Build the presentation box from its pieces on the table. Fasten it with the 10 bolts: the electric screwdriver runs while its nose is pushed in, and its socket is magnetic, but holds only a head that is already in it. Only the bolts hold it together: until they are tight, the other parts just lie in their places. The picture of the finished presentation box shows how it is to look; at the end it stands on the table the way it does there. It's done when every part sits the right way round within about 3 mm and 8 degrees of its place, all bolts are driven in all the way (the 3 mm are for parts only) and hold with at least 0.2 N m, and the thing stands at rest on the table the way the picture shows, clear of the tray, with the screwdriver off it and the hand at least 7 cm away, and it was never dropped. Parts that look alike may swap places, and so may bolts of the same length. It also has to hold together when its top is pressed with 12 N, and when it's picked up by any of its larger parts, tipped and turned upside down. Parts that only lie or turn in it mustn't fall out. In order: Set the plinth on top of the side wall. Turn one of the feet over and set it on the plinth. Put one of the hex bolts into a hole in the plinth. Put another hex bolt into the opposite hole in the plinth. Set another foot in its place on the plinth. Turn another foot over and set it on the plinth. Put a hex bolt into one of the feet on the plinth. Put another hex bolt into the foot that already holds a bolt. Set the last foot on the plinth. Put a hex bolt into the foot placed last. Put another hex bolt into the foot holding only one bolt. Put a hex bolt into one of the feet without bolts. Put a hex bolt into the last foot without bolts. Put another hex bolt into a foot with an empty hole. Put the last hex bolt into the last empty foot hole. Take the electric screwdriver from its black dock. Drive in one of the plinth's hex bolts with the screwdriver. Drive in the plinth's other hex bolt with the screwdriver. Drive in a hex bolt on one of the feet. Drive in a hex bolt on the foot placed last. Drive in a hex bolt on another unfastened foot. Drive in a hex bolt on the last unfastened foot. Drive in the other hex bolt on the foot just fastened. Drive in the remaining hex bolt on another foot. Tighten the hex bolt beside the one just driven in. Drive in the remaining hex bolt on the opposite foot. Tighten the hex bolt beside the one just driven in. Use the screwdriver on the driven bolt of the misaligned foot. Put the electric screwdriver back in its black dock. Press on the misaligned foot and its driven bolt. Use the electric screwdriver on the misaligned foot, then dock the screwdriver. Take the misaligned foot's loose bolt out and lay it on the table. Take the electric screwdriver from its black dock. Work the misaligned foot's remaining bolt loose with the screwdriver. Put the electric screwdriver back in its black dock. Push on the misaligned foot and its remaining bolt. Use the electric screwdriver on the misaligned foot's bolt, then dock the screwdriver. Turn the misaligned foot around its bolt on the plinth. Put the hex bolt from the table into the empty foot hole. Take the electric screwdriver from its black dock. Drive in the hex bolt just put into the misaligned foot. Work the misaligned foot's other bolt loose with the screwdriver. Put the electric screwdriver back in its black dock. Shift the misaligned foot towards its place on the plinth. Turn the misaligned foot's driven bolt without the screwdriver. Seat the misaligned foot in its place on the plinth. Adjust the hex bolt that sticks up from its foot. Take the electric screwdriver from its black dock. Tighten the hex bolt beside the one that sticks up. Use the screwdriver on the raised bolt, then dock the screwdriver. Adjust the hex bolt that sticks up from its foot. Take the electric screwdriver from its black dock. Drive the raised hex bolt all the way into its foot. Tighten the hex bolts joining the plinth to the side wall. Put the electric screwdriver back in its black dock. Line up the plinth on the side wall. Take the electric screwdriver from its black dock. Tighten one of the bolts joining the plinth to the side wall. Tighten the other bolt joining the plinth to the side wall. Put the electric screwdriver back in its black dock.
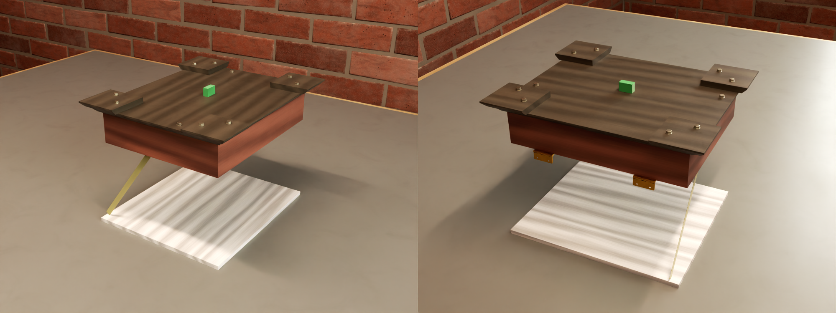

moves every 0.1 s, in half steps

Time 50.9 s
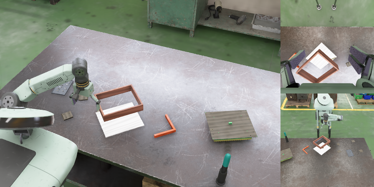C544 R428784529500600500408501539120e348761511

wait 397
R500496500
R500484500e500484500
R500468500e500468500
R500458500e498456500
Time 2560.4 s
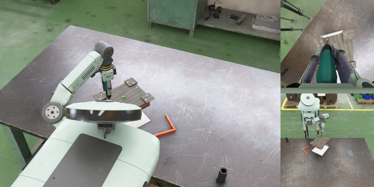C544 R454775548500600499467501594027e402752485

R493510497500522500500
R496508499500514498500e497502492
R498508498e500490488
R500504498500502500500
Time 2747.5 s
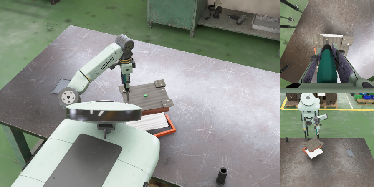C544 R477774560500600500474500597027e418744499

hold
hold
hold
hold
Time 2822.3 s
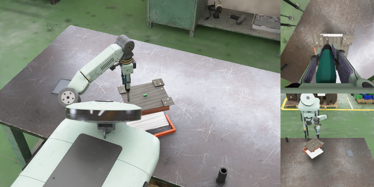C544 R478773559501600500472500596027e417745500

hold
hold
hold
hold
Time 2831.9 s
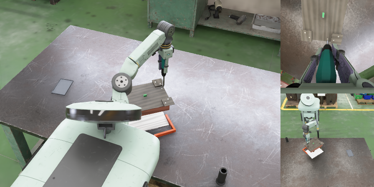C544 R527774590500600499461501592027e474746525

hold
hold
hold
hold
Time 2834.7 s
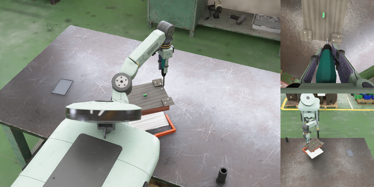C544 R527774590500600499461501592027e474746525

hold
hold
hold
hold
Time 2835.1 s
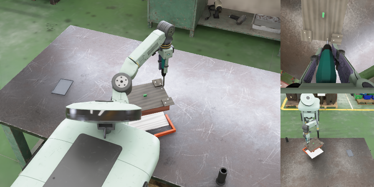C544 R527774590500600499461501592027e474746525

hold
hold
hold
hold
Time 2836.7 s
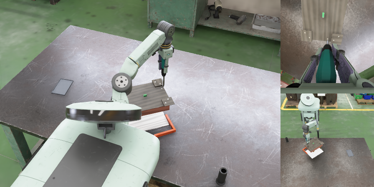C544 R527774590500600499461501592027e474746525

hold
hold
hold
hold
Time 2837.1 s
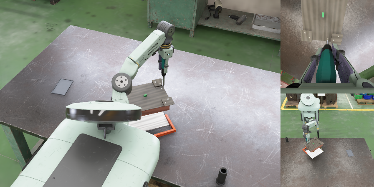C544 R527774590500600499461501592027e474746525

hold
hold
hold
hold
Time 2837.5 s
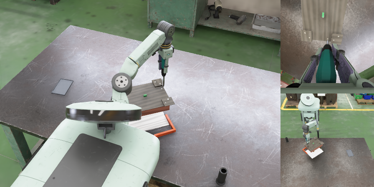C544 R527774590500600499461501592027e474746525

hold
hold
hold
hold
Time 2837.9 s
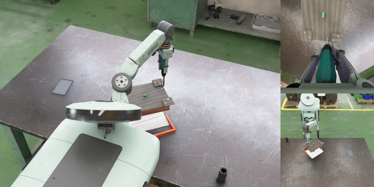C544 R527774590500600499461501592027e474746525

hold
hold
hold
hold
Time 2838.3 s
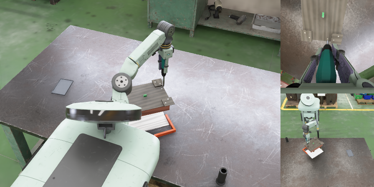C544 R527774590500600499461501592027e474746525

hold
hold
hold
hold
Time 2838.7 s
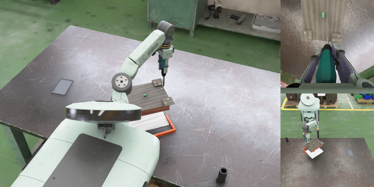C544 R527774590500600499461501592027e474746525

hold
hold
hold
hold
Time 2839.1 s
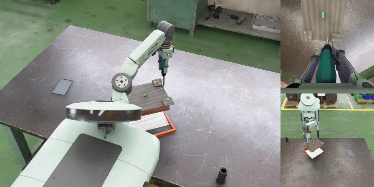C544 R527774590500600499461501592027e474746525

hold
hold
hold
hold
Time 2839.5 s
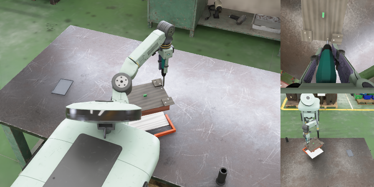C544 R527774590500600499461501592027e474746525

hold
hold
hold
hold
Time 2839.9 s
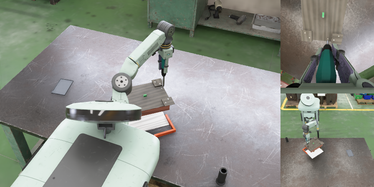C544 R527774590500600499461501592027e474746525

hold
hold
hold
hold
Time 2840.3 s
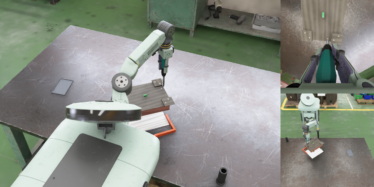C544 R527774590500600499461501592027e474746525

hold
hold
hold
hold
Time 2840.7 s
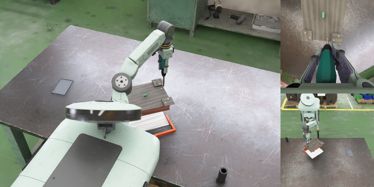C544 R527774590500600499461501592027e474746525

hold
hold
hold
hold
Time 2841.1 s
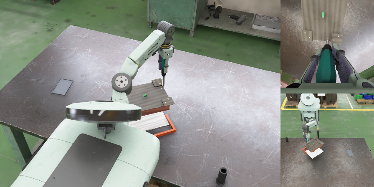C544 R527774590500600499461501592027e474746525

hold
hold
hold
hold
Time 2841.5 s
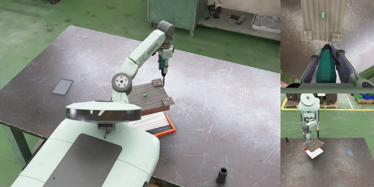C544 R527774590500600499461501592027e474746525

hold
hold
hold
hold
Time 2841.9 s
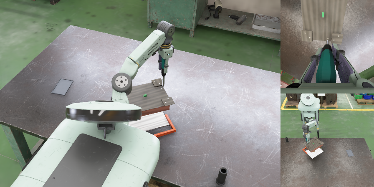C544 R527774590500600499461501592027e474746525

hold
hold
hold
hold
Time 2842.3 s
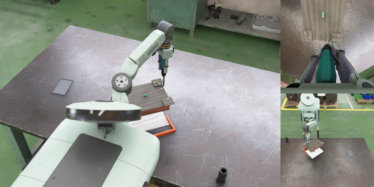C544 R527774590500600499461501592027e474746525

hold
hold
hold
R500496500500504500500
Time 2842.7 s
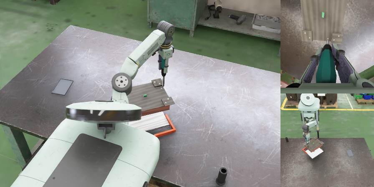C544 R527774590500600499461501592027e474746525

R500492500500514500500
R500490500500534500500
R500490500500560500500
R500494500500584500500
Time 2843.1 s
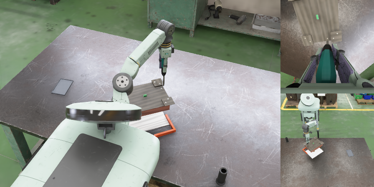C544 R527772590500600499491501600027e476746525

R500496500500602500500
R498498500502608500500
R498498500502610500500
R498498502500610500500
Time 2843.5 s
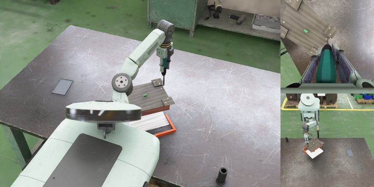C544 R527772590500600500563500578027e475747525

R498498502500610500500
R500498502500610500500
R498498500500612500500
R498498500500612500500
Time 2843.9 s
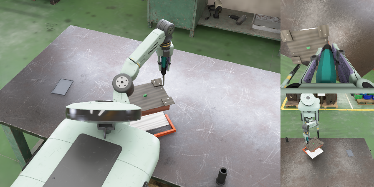C544 R527772591500600499599500510027e476748526

R496498501500610500500
R496498503502612500500
R498498502502610500500
R498498500500610500500
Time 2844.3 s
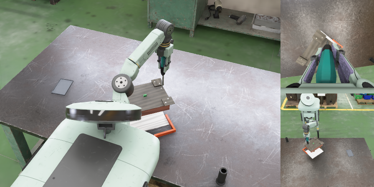C544 R526772591500600500583500445027e475749526

R500498500500612500500
R500498502500610500500
R498498502500612500500
R498498500500610500500
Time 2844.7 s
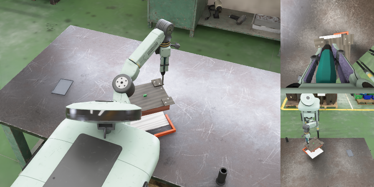C544 R526772591501600500509500400027e476750527

R498498500500612500500
R498498500500612500500
R498498500500610500500
R498500500500610500500
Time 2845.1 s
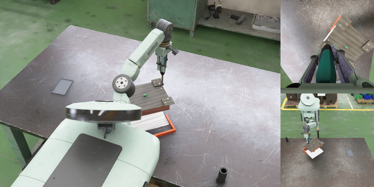C544 R526772591501600499435500424027e476750527

R498500500500610500500
R500502500500608500500
R500504500500602500500
R500504500500590500500
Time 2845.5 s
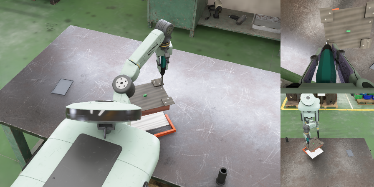C544 R526773591500600499402500480027e476751527

R500502500500564500500
R500500500500538500500
R500500498
R500500498502504500500
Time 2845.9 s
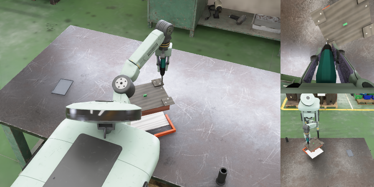C544 R526774591500600499401500512027e476752528

R500498500
R500498500500500500500
hold
hold
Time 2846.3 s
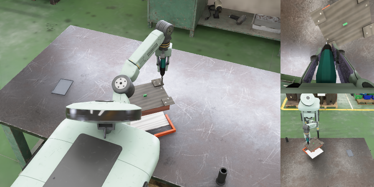C544 R526774592500600499401500512027e476752528

hold
hold
hold
hold
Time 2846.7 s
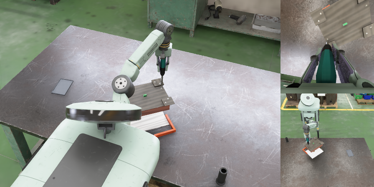C544 R526774592500600499401500512027e476752528

hold
hold
hold
hold
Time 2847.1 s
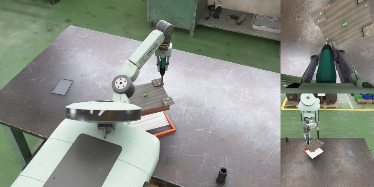C544 R526774592500600499401500512027e476752528

hold
hold
hold
hold
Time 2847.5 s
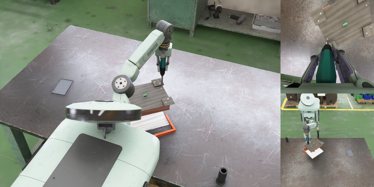C544 R526774592500600499401500512027e476752528

hold
hold
hold
hold
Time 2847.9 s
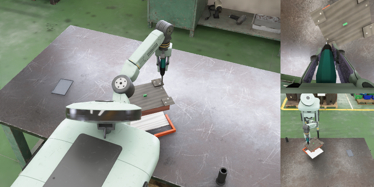C544 R526774592500600500401500512027e476752528

hold
hold
hold
hold
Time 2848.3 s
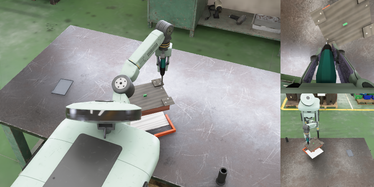C544 R526774592500600500401500512027e476752528

hold
hold
hold
hold
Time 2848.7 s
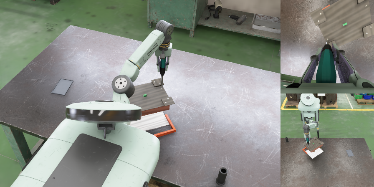C544 R526774592500600499401500512027e476752528

hold
hold
hold
hold
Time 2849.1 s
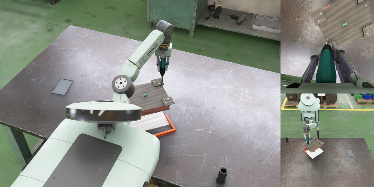C544 R526774592500600500401500512027e476752528

hold
hold
hold
hold
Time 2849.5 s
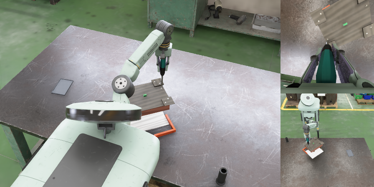C544 R526774592500600500401500512027e476752528

hold
hold
hold
hold
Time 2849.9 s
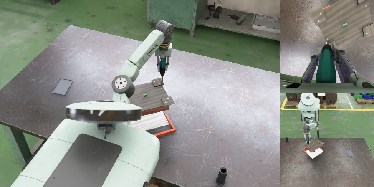C544 R526774592500600500401500512027e476752528

hold
hold
hold
hold
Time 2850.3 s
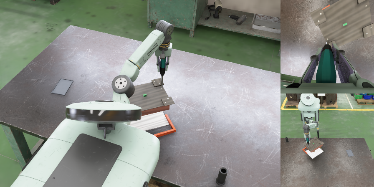C544 R526774592500600500401500512027e476752528

hold
hold
hold
hold
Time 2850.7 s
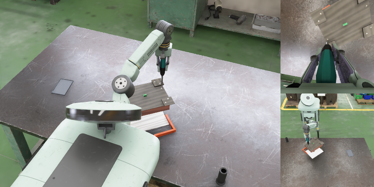C544 R526774592500600499401500512027e476752528

R500498500500498500500
R498500498500488498500
R497504496500474498500
R495508495500462498500
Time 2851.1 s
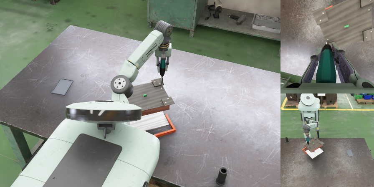C544 R525775591501600499400501500027e474752528

R497510492498456498500
R497508494498468498500
R499508496500482498500
R500506498
